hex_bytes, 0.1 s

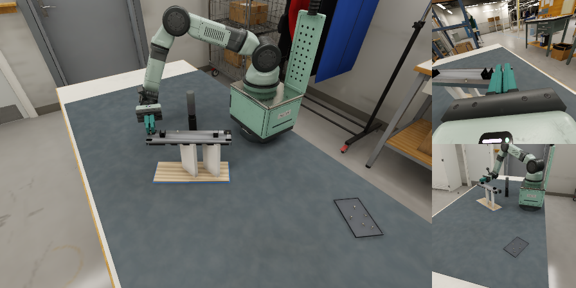R -241 514 697, 23 6 -97, -97 -1 -23, 6. Camera 1482, 0 65 76, 100 0 0

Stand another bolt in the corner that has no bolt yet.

800800800800800800FF8
